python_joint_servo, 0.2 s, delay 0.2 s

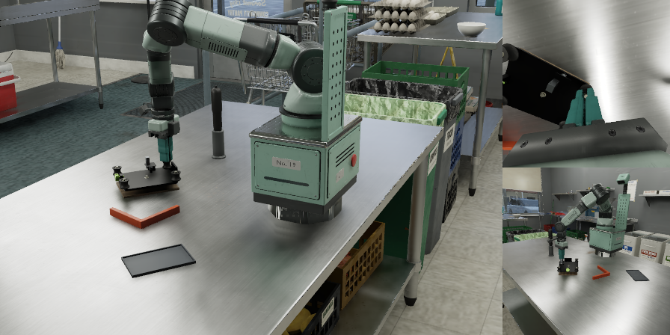R joints -34 67 -49 105 72 46 127, 473 -37 66, 0 0 -100, -2 -100 0, 7. Camera -629 1469 713, 44 -83 -35, -88 -47 -2
arm.servo_j([-0.595, 1.161, -0.849, 1.828, 1.252, 0.811, 2.214])
arm.gripper.move(0.007)

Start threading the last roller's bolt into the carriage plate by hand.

arm.servo_j([-0.597, 1.161, -0.850, 1.830, 1.255, 0.812, 2.234])
arm.gripper.move(0.005)
